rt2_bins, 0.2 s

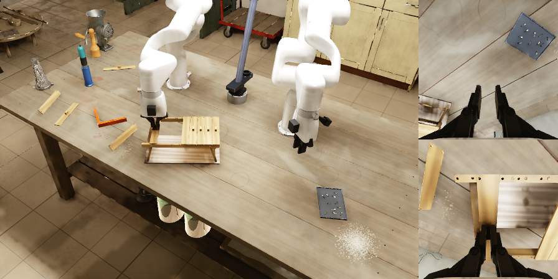R 523 -82 145, 0 0 -100, -56 83 0, 7. L 369 480 200, 0 0 -100, 57 82 0, 24. Camera 1419 793 1126, -63 -42 -65, -56 83 0

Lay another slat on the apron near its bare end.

0 128 128 127 128 128 128 255 128 128 128 128 128 128 187
